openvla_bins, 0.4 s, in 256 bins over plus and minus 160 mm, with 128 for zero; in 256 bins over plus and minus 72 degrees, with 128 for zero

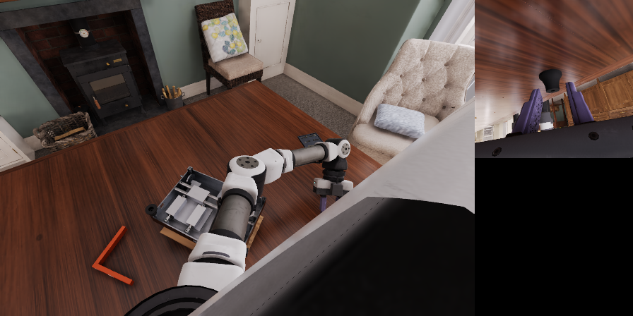R 304 192 725, -7 100 6, 100 8 -6, 34. Base. Head -35 48. Camera 700, 0 -67 -74

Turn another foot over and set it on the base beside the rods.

128 128 128 128 128 128 21 128 128 128 128 128
